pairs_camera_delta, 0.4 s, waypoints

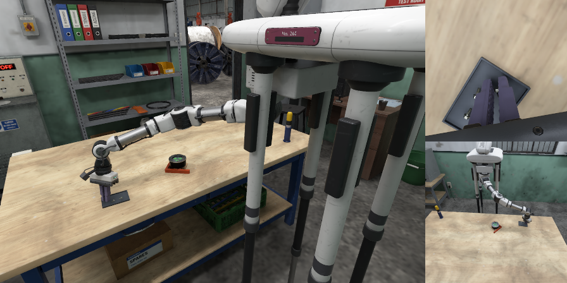R -466 248 1052, -3 97 25, -95 -10 28, 8. Base. Camera 678, -2 -91 -42

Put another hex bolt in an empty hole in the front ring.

position x=+12 y=-53 z=-6 grip=-8 | base forward=+0 left=+0 turn_left=+0.0
